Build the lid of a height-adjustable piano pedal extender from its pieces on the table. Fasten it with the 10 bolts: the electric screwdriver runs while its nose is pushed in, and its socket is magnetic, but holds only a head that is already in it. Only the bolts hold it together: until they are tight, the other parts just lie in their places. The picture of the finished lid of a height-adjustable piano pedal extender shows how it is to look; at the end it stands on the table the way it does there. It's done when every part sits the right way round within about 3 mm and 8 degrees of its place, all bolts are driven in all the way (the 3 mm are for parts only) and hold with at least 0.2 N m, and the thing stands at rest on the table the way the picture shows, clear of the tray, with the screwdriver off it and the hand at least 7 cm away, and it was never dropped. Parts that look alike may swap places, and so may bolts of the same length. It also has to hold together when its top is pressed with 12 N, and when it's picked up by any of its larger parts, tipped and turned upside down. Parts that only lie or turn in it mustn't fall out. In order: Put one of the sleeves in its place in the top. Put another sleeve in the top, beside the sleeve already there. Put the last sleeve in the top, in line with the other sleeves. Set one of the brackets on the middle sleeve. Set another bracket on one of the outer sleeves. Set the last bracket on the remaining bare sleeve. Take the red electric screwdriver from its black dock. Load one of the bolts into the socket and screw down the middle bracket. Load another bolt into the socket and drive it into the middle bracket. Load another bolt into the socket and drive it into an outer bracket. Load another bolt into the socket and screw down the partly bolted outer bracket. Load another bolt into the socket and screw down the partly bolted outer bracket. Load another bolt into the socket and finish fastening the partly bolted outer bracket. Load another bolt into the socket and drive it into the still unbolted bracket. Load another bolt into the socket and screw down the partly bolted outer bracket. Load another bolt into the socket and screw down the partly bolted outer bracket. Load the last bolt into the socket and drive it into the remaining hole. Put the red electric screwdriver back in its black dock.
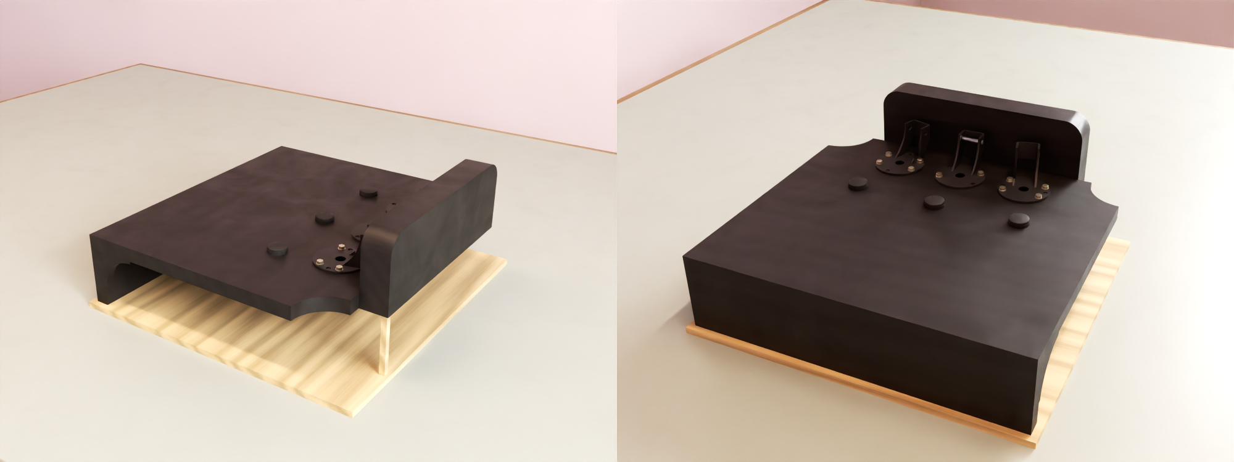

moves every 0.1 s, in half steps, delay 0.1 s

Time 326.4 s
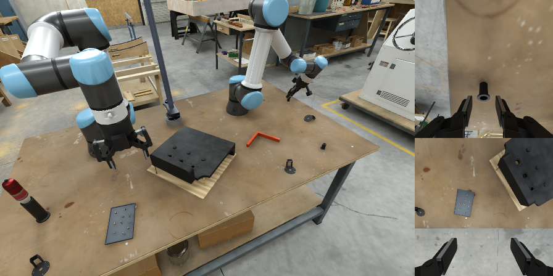C539 R437607357500600500591500541085 L631671570469588536423499436040

hold
L500500500500500500460
hold
hold
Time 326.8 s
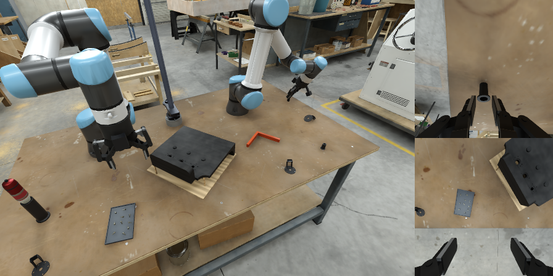C539 R437607357500600500591500541085 L631671570469588536423499437021

hold
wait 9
L500494500
L500480500
L502466501
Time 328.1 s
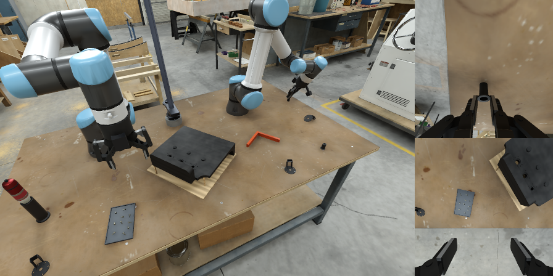C539 R437607357500600500591500541085 L631670570469588536423499437022

L502458501
L502460501
L500470500
L500482500
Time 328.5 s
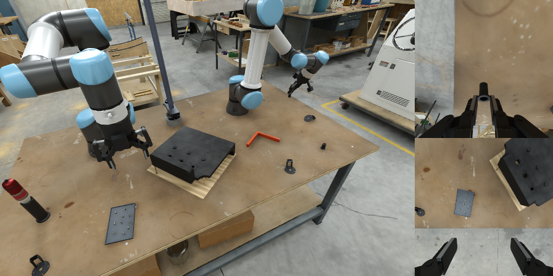C539 R437607357500600500591500541085 L631662570470588536423499437022

L500492500
hold
hold
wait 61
L495500496
